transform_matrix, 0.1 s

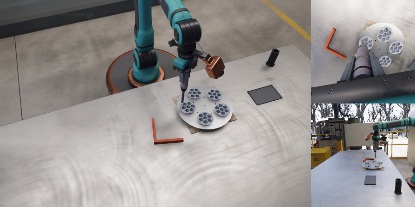R 585 199 231, 4 4 -100, -80 59 -1, 32. Base. Camera 1384 88 1046, -63 -1 -78, -2 100 0
matrix: -0.593 -0.804 0.042 0.585 -0.803 0.594 0.037 0.199 -0.055 -0.012 -0.998 0.231; gripper: 0.032
base: 0.000 0.000 0.000

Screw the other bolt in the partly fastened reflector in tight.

matrix: -0.590 -0.807 0.029 0.585 -0.806 0.591 0.029 0.200 -0.041 -0.006 -0.999 0.226; gripper: 0.001
